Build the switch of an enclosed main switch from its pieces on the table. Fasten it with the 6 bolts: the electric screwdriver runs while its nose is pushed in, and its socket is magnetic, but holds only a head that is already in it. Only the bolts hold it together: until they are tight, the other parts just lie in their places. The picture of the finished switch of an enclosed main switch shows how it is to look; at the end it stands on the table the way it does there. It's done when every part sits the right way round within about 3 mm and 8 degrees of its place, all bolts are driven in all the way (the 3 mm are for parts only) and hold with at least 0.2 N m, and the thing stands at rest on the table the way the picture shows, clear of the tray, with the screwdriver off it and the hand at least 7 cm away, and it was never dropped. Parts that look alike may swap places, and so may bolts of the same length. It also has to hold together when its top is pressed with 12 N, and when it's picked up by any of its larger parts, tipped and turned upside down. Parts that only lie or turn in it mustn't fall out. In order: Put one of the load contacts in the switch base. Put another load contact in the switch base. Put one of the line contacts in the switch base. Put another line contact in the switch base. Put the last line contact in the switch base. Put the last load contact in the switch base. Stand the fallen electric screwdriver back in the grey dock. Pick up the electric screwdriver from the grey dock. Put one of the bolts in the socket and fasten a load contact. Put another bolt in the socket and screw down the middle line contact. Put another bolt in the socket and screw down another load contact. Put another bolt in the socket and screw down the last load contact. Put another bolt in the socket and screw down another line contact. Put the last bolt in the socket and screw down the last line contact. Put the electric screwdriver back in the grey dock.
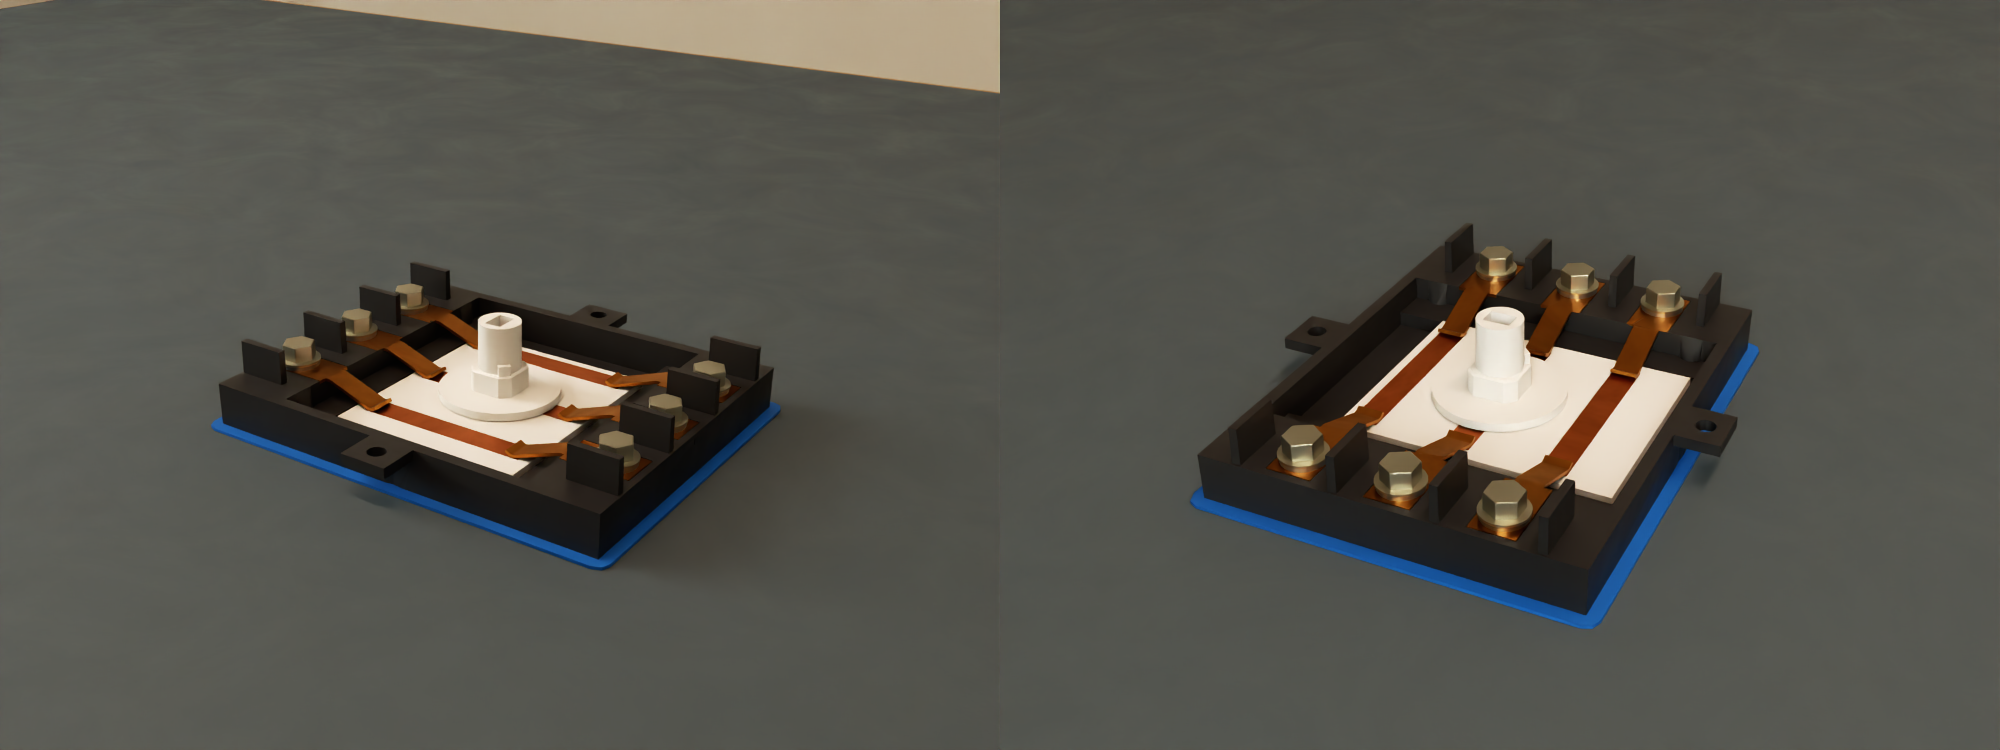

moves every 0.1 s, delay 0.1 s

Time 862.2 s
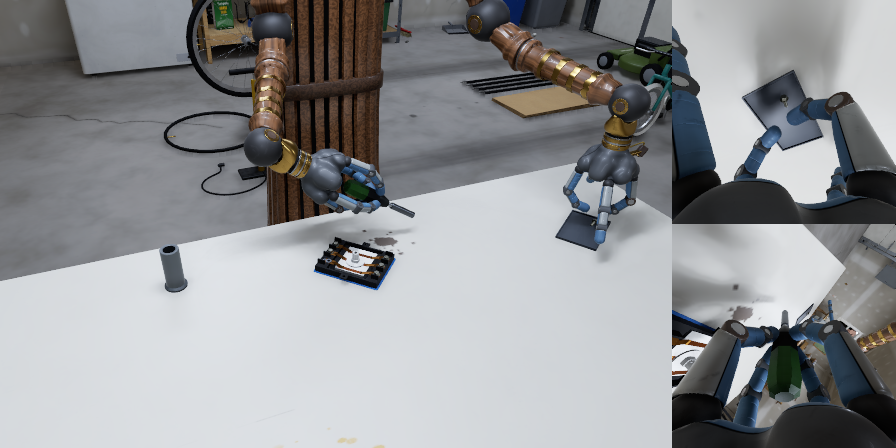C534 R524656514584552515554417486027t500477678i524499678m501523678r478500679e460584601 L662673525500600500595500469018t500519663i646500658m500481663r354500658e600577604

hold
Re491500497
hold
Re494501498
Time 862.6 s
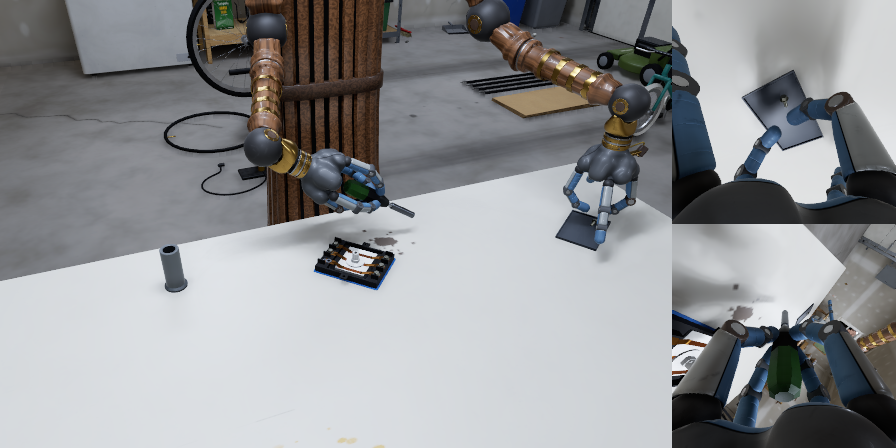C534 R524656514584552515554417486027t500477678i524499678m501523678r478500679e457584601 L662673525500600500595500469018t500519663i646500658m500481663r354500658e600577604

hold
hold
hold
hold
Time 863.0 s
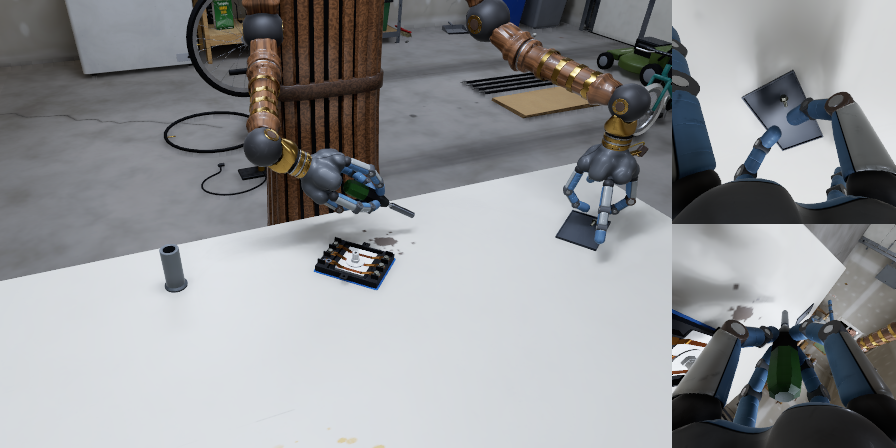C534 R524656514584552515554417486027t500477678i524499678m500523678r478500679e456584601 L662673525500600500595500469018t500519663i646500658m500481663r354500658e600577605

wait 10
Rm499465477
Rt500528482
hold
Rr538498473
hold
hold
hold
hold
hold
hold
Rm500465477
hold
L500500501
L502504501500503500500
L504509502500507500500
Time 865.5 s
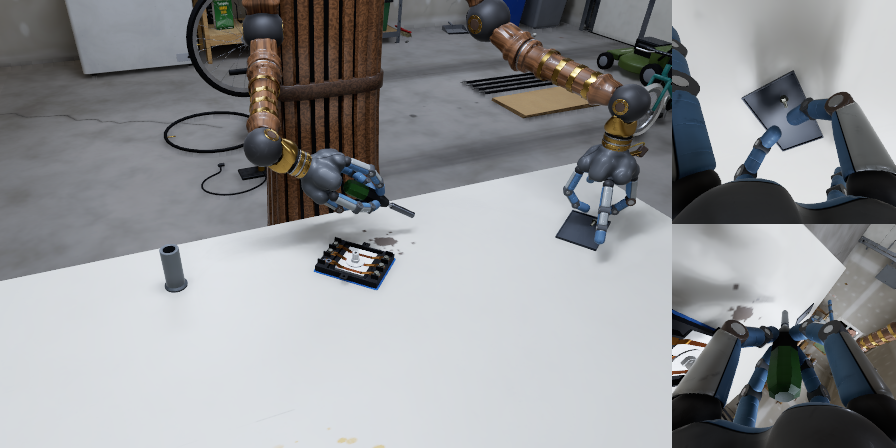C534 R524656514584552515554417486027t500477678i524499678m500523678r478500679e456584601 L663674525500600501594500467018t500519663i646500658m500481663r354500658e600577604

L505514502500509500500
L505518502500508500500
Rr538499473 L503515502499505499500
L500509501499502499500
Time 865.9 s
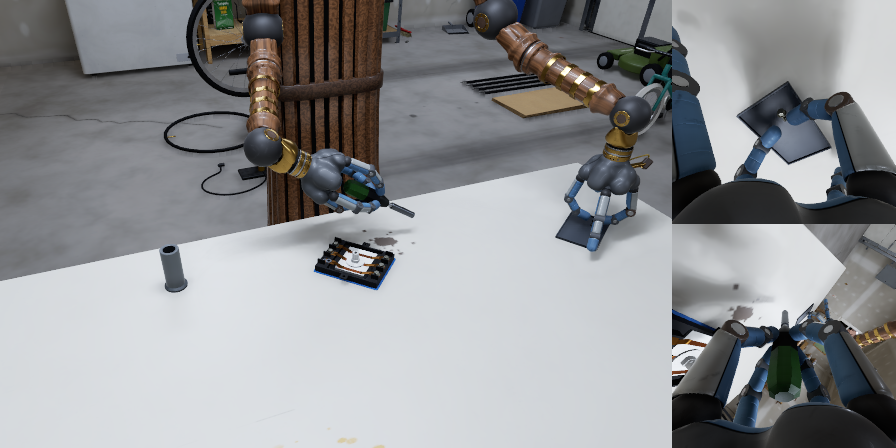C534 R524656514584552515554417486027t500477678i524499678m500523678r478500679e456584601 L665681525500600501590500456018t500519663i646500658m500481663r354500658e604575602

L498505501
L499502501
L499500501
hold
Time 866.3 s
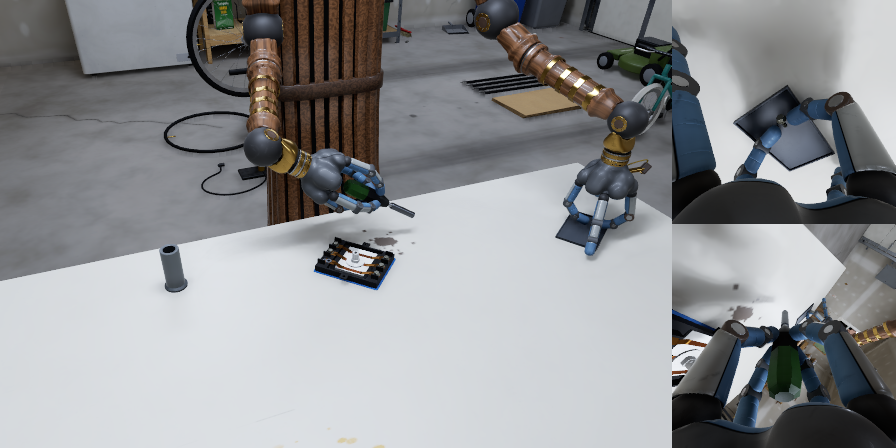C534 R524656514584552515554417486027t500477678i524499678m501523678r478500679e456584601 L665683525500600500590500456018t500519663i646500658m500481663r354500658e604575601

L499499500
Lt500497500m500503500
Lt500495500m500505500
L499499501t500495500m500505500
Lt500495500m500505500
Lt500495500m500505500
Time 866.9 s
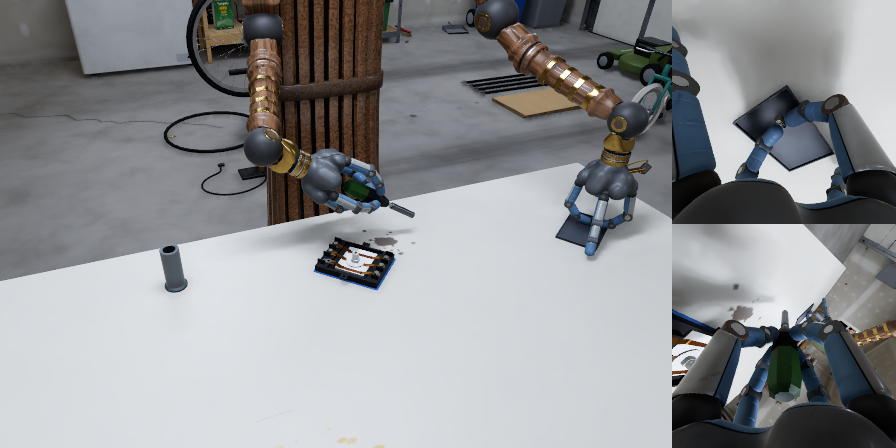C534 R524656514584552515554417486027t500477678i524499678m501523678r478500679e456584601 L665683525500600500590500456008t500513663i646500658m500486663r354500658e604575601

Lt500495500m500505500
Lt500495500m500506500
Lt500498500m500503500
Lt500499498i499500501m500503497r501500500
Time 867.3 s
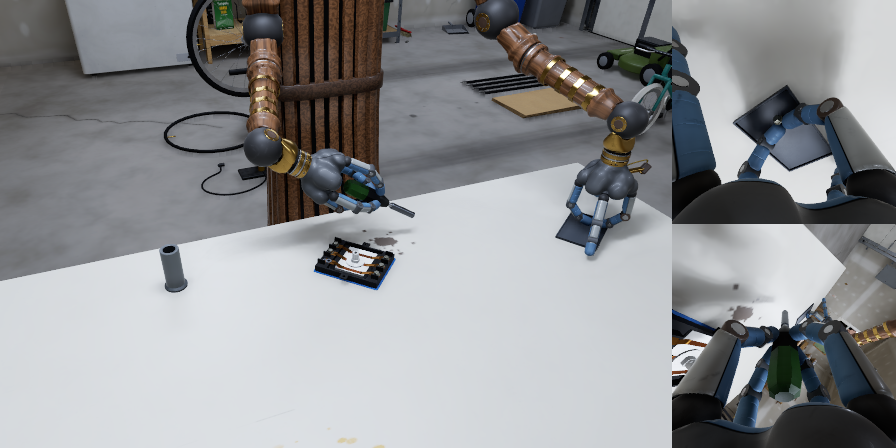C534 R524656514584552515554417486027t500477678i524499678m501523678r478500679e456584601 L665683525500600500590500456000t500509664i646500658m500490664r354500658e604575601

Lt500497496i496500503m500505494r503500503
Li494500505m500505495r505500505
Lt500496498i494500505m500505497r508500506
Lt500496498i492500506m500506497
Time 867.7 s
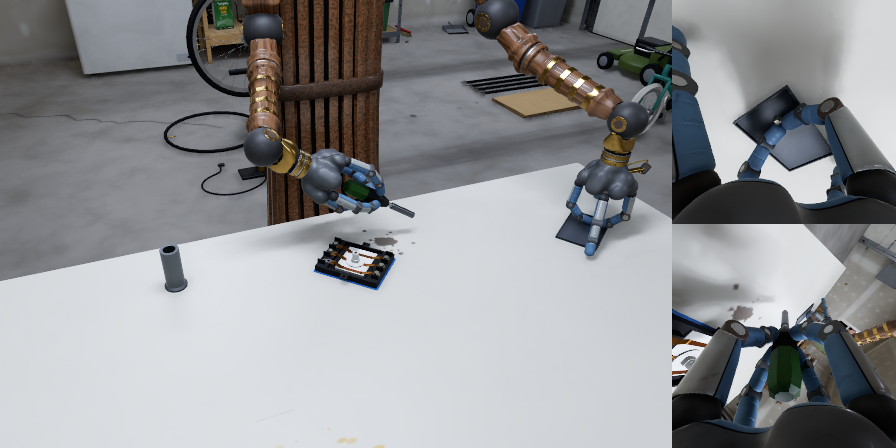C534 R524656514584552515554417486027t500477678i524499678m501523678r478500679e456584601 L665683525500600500590500456000t500509662i641500662m500490662r359500662e604575601

Lt500495497i492500506m500507496r505500504
Li492500506m500508495r501500501
Lt500494496i492500505m500509494r501500501
L499499501i492500505r503500502
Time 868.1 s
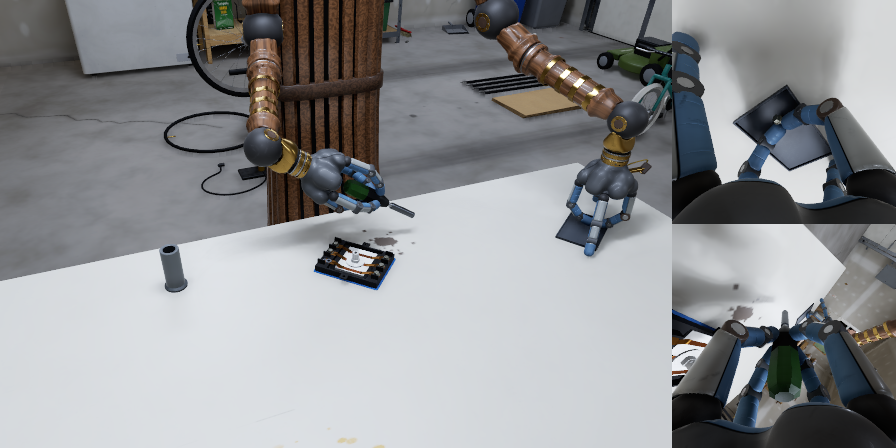C534 R524656514584552515554417486027t500477678i524499678m501523678r478500679e456584601 L665683525500600500590500456000t500509663i633500668m500490663r366500667e604575601

L499496501i492500505r504500503
L499491501i492500505
L499484501i492500505m500509493r503500502
L499480500
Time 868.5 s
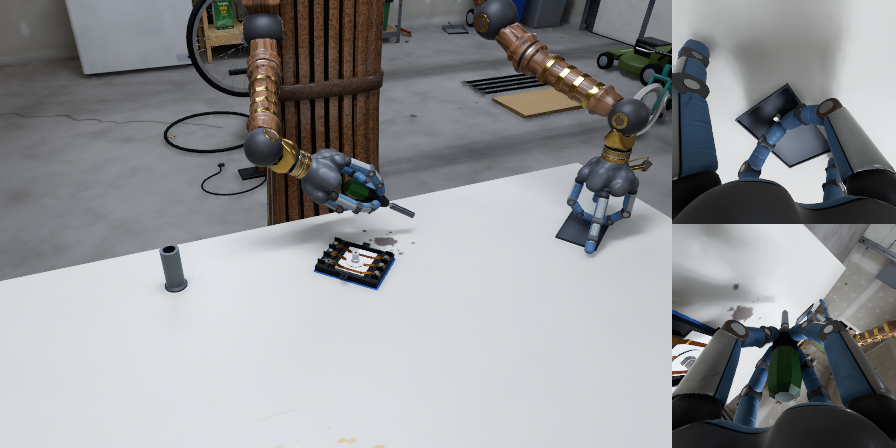C534 R524656514584552515554417486027t500477678i524499678m501523678r478500679e456584601 L665679526500600500590500456000t500508663i624500674m500491663r370500670e603576603

Ri464501476 L499482500i496500502
L499487501r501500500
L499494501r501500501
Li499500500r502500501
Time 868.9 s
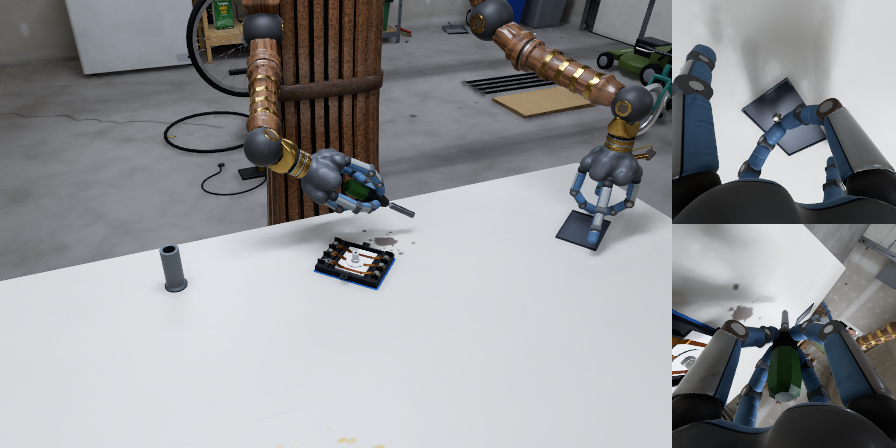C534 R524656514584552515553417486027t500477678i524499678m500523678r478500679e456584601 L665674526501600500590500456000t500508663i620500676m500491663r372500671e601577604

Li498500500r504500502
Li498500501r502500501
Li497500501r503500501
Lt500494495r504500502
hold
Lr505500502
hold
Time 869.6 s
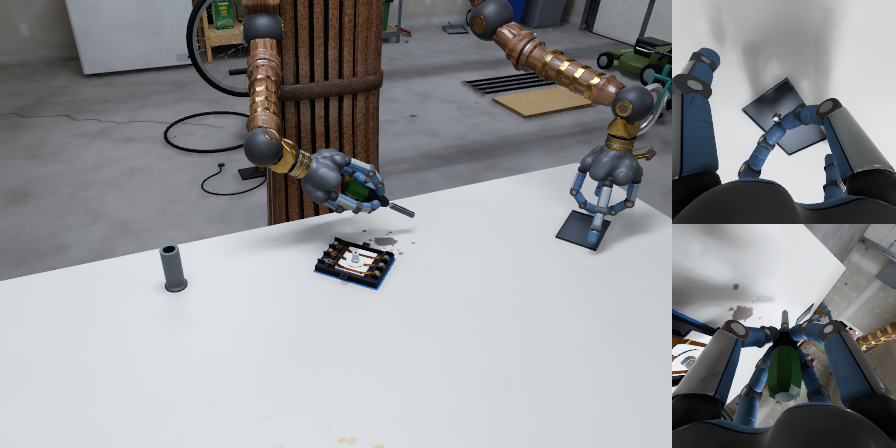C534 R524656514584552515554417486027t500477678i524499678m500523678r478500679e456584601 L665674526500600500590500456000t500508663i615500677m500491663r381500676e602576604

Lr503500501
Lr503500501
Lr503500501
Rt500528481
Lm500509494
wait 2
Ri464500476
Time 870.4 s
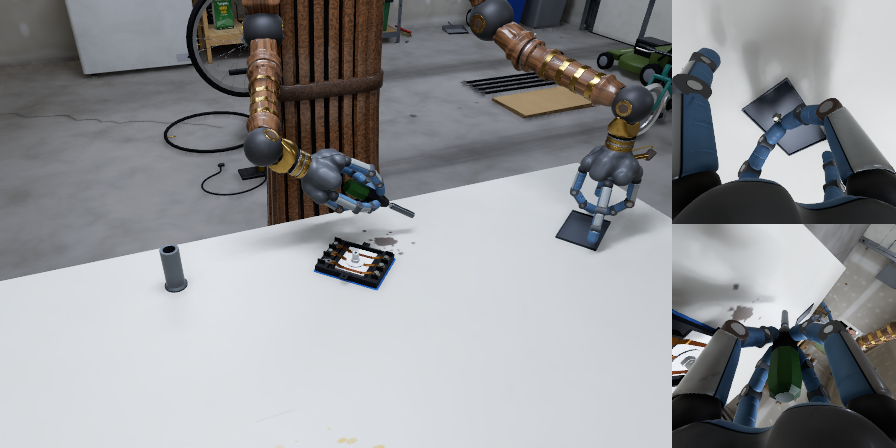C534 R524656514584552515554417486027t500477677i524499678m501523678r478500679e456584601 L665674526500600500590500456000t500508663i615500677m500491663r385500677e602576604

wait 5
L496499501500497500500
R499499500 L490499501500491500500
L482500501500483500500
L472500502500473500500
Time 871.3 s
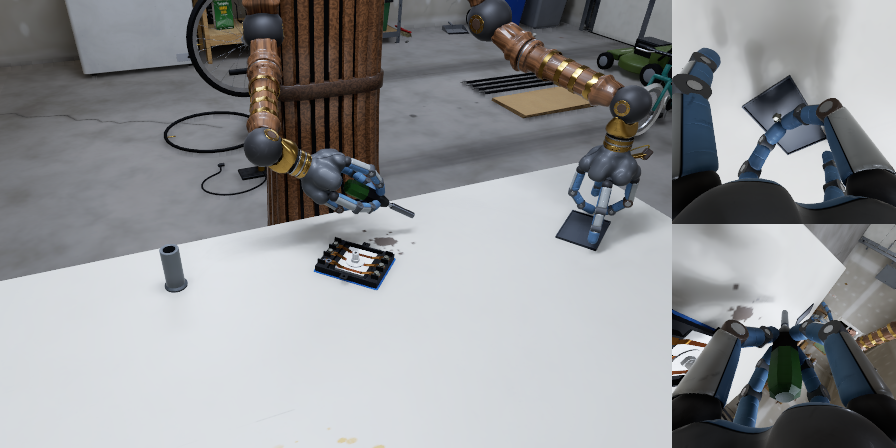C534 R524656513584552515554417486027t500477677i524499678m501523678r478500679e456584601 L662674526500600500594500466000t500508663i615500677m500491663r385500677e598578605

R498499500 L464500503500466500500
L461500503500462500500
L460500503500460500500
L459501503500460500500
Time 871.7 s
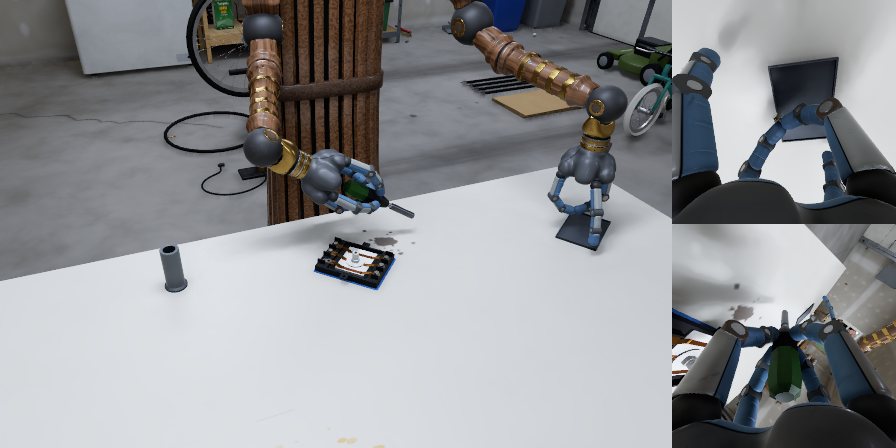C534 R523656513584552515553417486027t500477677i524499678m501523678r478500679e456584601 L646674527500600500598500519000t500508663i615500677m500491663r385500677e586582611

L459501503500460500500
L460501503500460500500
L460501503500461501500
L460501503500462501500
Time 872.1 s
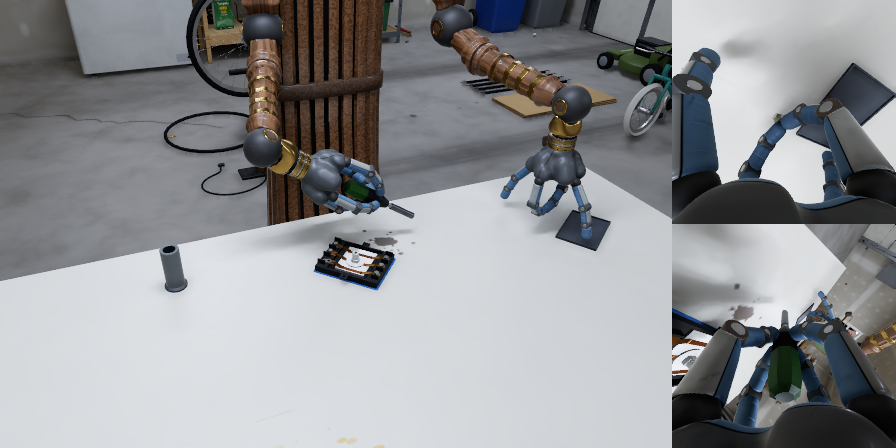C534 R523656513584552515553417486027t500477677i524499678m501523678r478500679e456584601 L628675528501600500568500573000t500508663i615500677m500491663r385500677e576584617

L461501503500462501500
L462501503500462501500
L463502503500463500500
L467504503500467500500
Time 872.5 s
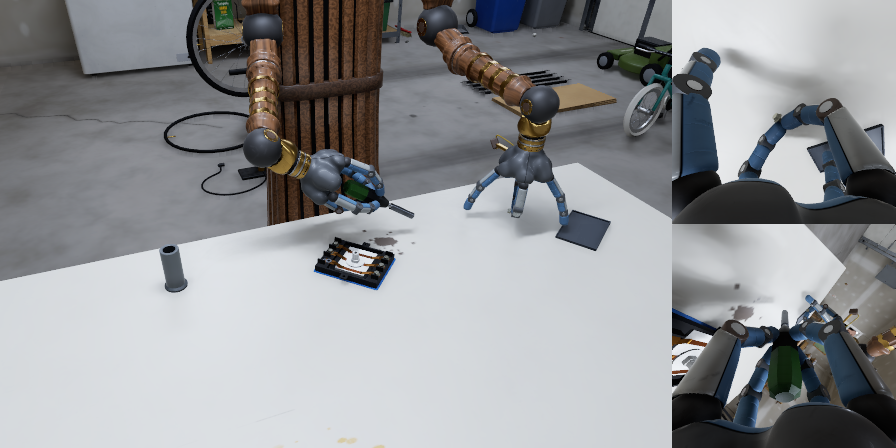C534 R523656513584552515553417486027t500477677i524499678m501523678r478500679e456584601 L611676529500600500515500599000t500508663i615500677m500491663r385500677e568585623

L474507502500474501500
R500499501 L484510502500484501500
L493511502500493501500m500508494
L498509501
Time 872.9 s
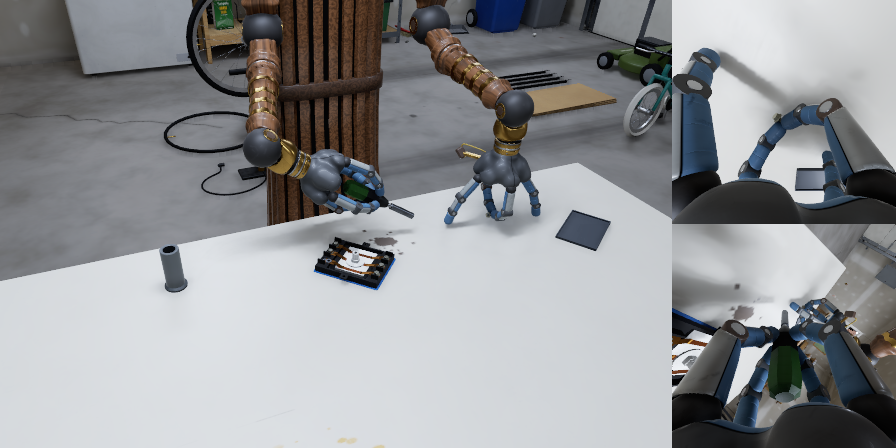C534 R523656513584552515553417486027t500477677i524499678m501523678r478500679e456584601 L601680529500600501481499598000t500508663i615500677m500491663r385500677e567585624

Rr538498473 L500506501499500500500
L499504502
L499504502500500500500t500496497m500506496
L500504502t500499499m500501499
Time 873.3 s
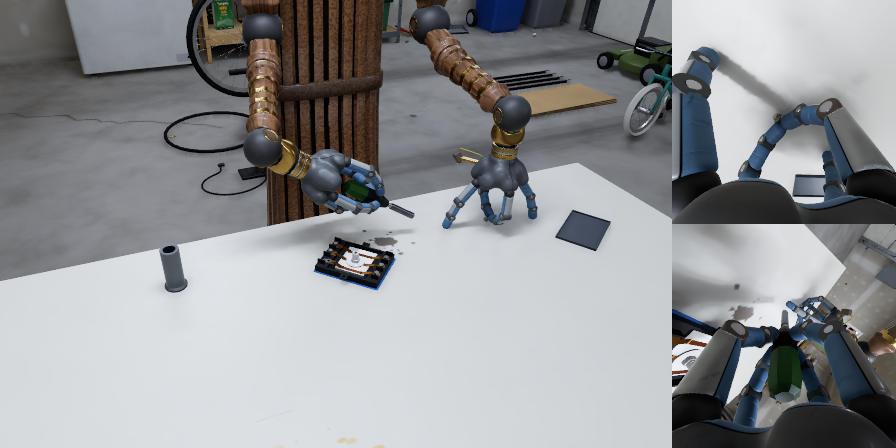C534 R523656513584552515553417486027t500477677i524499678m501523678r478500679e456584601 L601681529500600500480500598000t500508663i616501677m500491663r384500676e567585624

L500504502t500501500m500499500r501501500
Lt500502500m500498500
Lt500503500m500497500
Lt500503500m500497500
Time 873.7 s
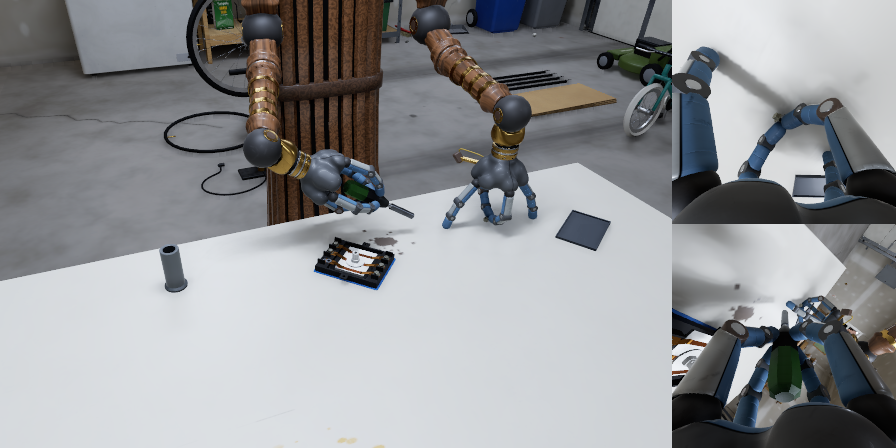C534 R523656513584552515553417486027t500477677i524499678m501523678r478500679e456584600 L601681529500600500480500598000t500510663i616501676m500490663r384500676e567585624

Lm500497500r501500501
hold
Lt500503500i503500499m500497500r497500500
Li512500493m500498500r491500496
Li519499489r483500491
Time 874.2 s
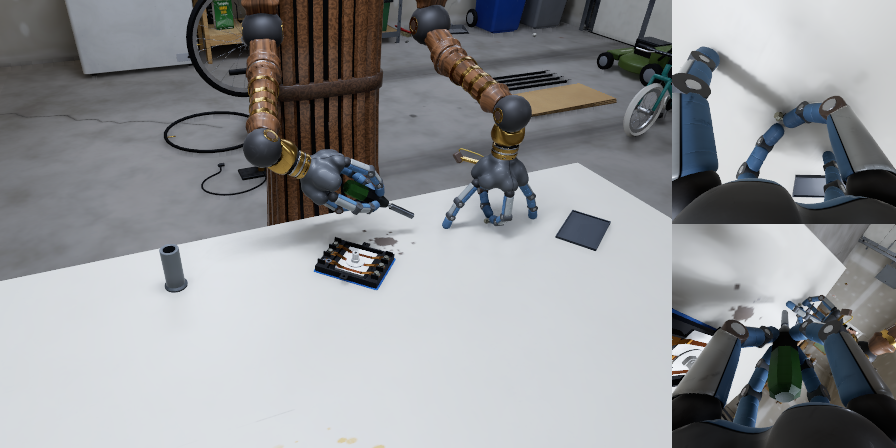C534 R523656513584552515553417486027t500477677i524499678m501523678r478500679e456584601 L601681529500600500480500598008t500513663i617501676m500486663r383500677e567585624

Li529499481r470500480
L501503502t500502500i520499486m500498500r471500480
hold
Li504500497r495500496
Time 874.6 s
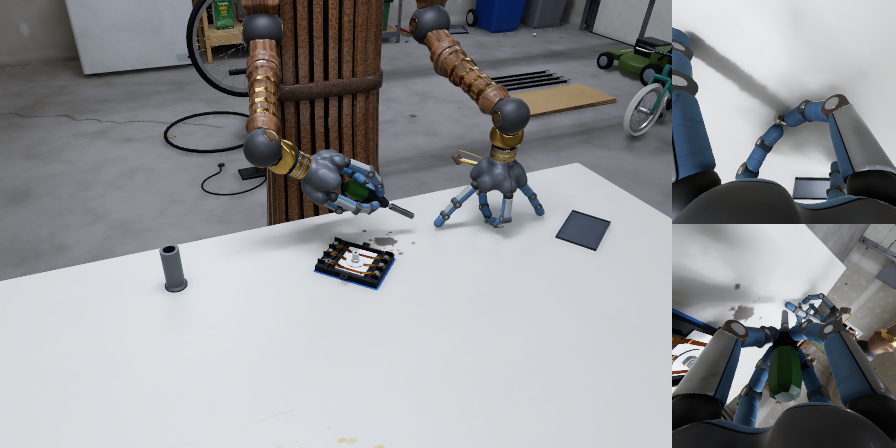C534 R523656513584552515553417486027t500477677i524499678m501523678r478500679e456584601 L601683529500600500480500598012t500516663i643500660m500484663r355500658e567585624

Lr501500501
L500498501t500502500m500498500
L500495501
L500492502500499500500t500503500m500497500
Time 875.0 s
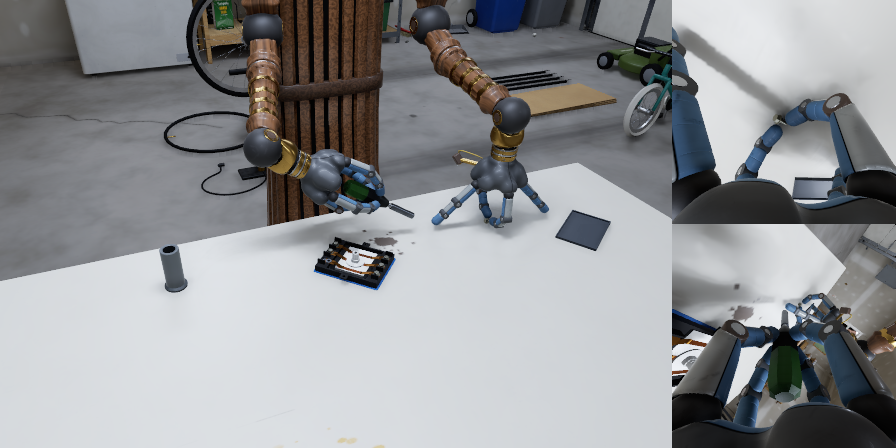C534 R523656513584552515553417486027t500477677i524499678m501523678r478500679e456584601 L601682530500600500480500598015t500517663i646500657m500483663r354500658e566585624

L501488502500497500500
L502487502500493500500t500503500m500497500
R501499502 L505489503500484500500t500504500m500495500
R506500503 L508492504500474500500m500497500
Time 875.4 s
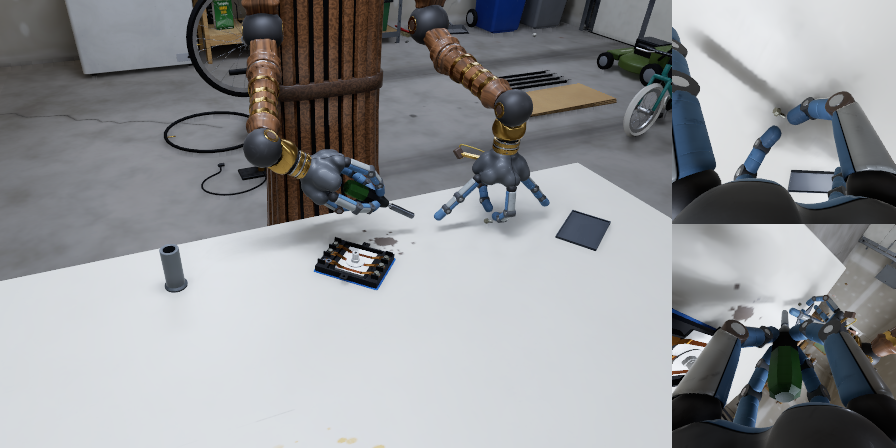C534 R524656513584552515553417486027t500477677i524499678m501523678r478500679e456584601 L602677530500600500471500596021t500521663i646500658m500480663r354500658e565585626

R515500505 L511494504500466500500t500507500m500492500
R523500507 L512496504500462500500t500503500m500497500
R530501508 L513497505500461500500t500507500m500493500
R535502508 L513497505500460500500t500502500m500498500
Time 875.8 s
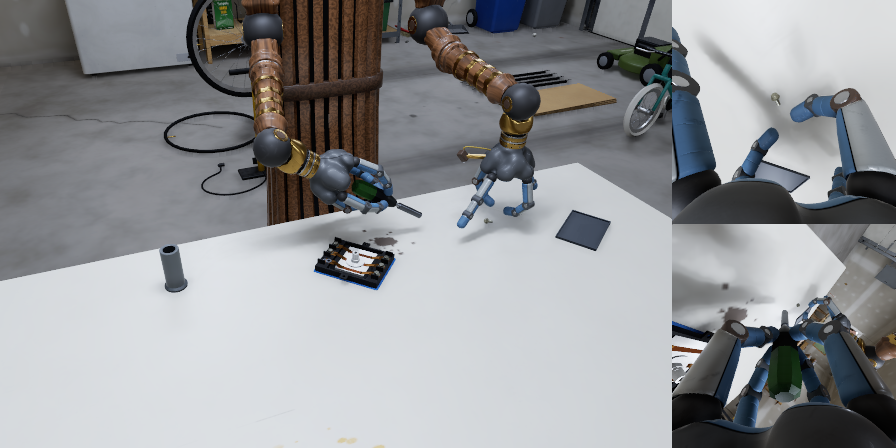C534 R532657516584552515554417486027t500477677i524499678m501523678r478500679e456584601 L607675531500600500426500567033t500526663i646500658m500474663r354500658e566585626

R536502507499500500500 L512496505500460500500t500507500m500493500
R536503507 L512496505500461500500t500502500m500497500
R536502508 L512497505500463500500t500506502m500492504
R534501508 L510497504500467500500t500501500m500498500
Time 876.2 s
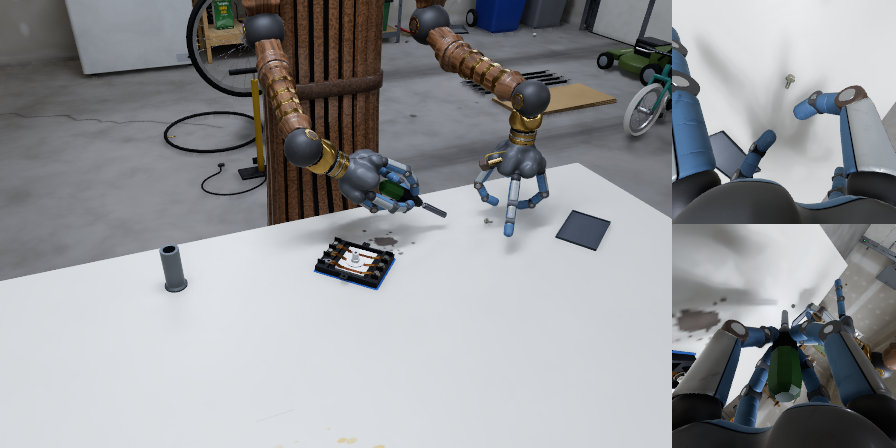C534 R548659519584552515554417487027t500477677i524499678m500523678r478500679e456585599 L613674533500600500401500512044t500532663i646500658m500469663r354500658e567585625

R533502507 L507497503500477500500t500505504m500493506
R531502506 L504498503500487500500t500511513m500490512
R523501505 L502499502500494500500
R514500504 Lm500494508
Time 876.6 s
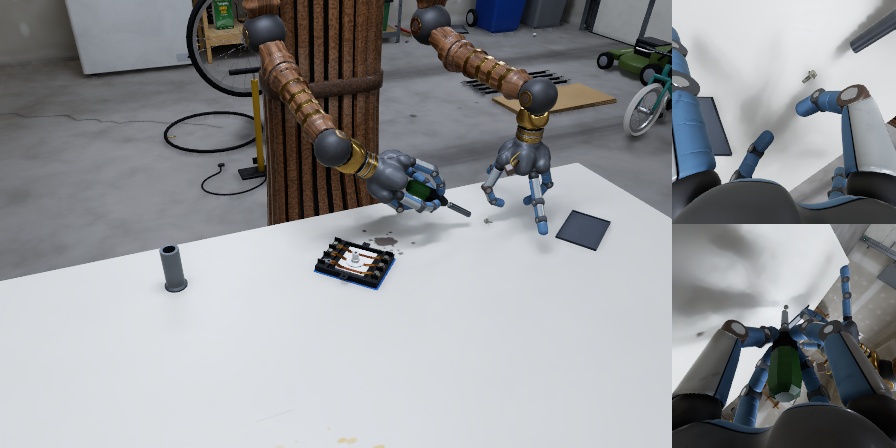C534 R563660522584552515554417487027t500477677i524499678m501523678r478500679e457585595 L616673534500600500402500480062t500541673i646500658m500459673r354500658e567585625

R506499502
hold
R499498501
hold
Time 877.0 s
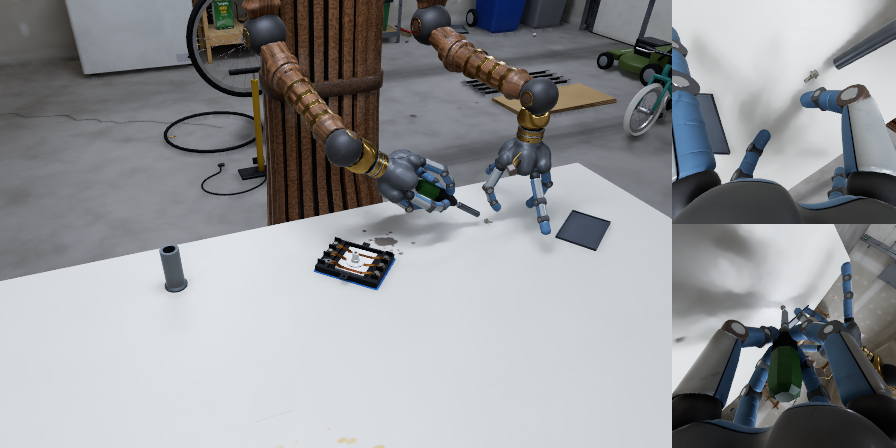C534 R566660522584552515554417487027t500477677i524499678m500523678r478500679e457585595 L616673535500600500402500480070t500545678i646500658m500455678r354500658e567585625

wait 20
Rr538499473
hold
hold
hold
hold
hold
hold
hold
hold
hold
hold
hold
Ri464501476
hold
hold
hold
hold
hold
hold
hold
hold
hold
hold
hold
hold
hold
hold
Ri464500476 L499500500
R500499501 L498501499
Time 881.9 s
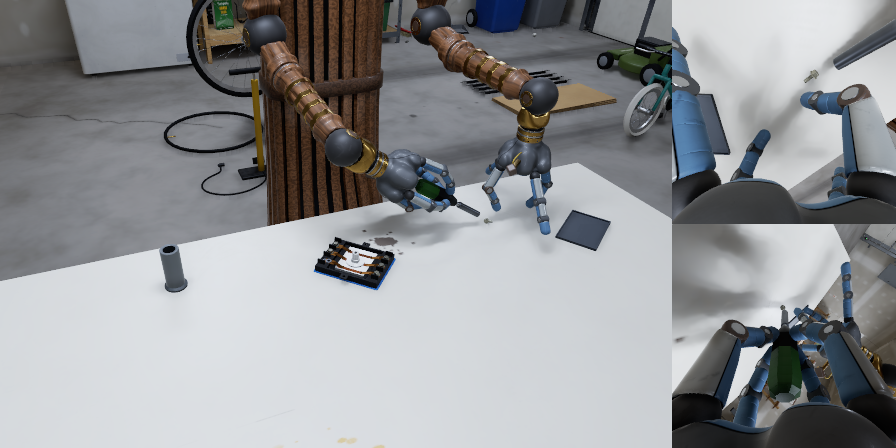C534 R566660522584552514554417487027t500477677i524500678m500523678r478500679e457585595 L616673534500600500402500480070t500545678i646500658m500455678r354500658e567585625

R502500500m499465478 L496503497
R504501500500500501500 L494505495500499500500
R504502501 L493507495
R504502501500500501500m499465477 L494507496
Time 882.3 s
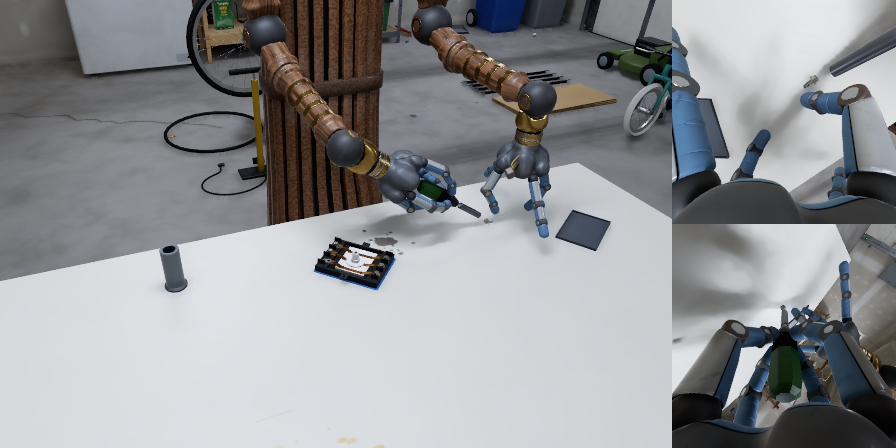C534 R567661522584553515554417487027t500478677i524500678m500524679r478501679e457585594 L614675533500600500402500479070t500545678i646500658m500455678r354500658e568585624

R504502501499500501500 L496505497
R504502500499499501500 L498504499
R504503500 L499504501
R504503500500500501500 L499502501
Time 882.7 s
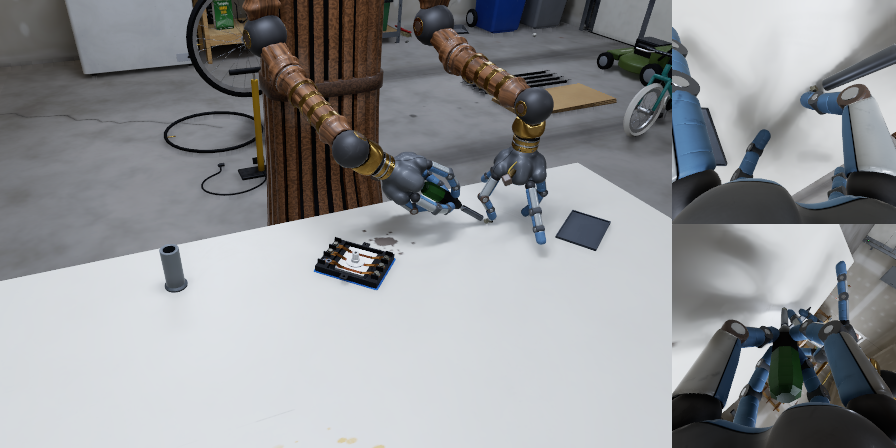C534 R570663522583554515556418488027t500478677i524500678m500524679r478501679e458585591 L613678531500600500402500479070t500545678i646500658m500455678r354500658e569585623

R504502501 L499501500
R504500501 L499501501500499499500
R503499502500500501500m500464477
R502499502503502501500
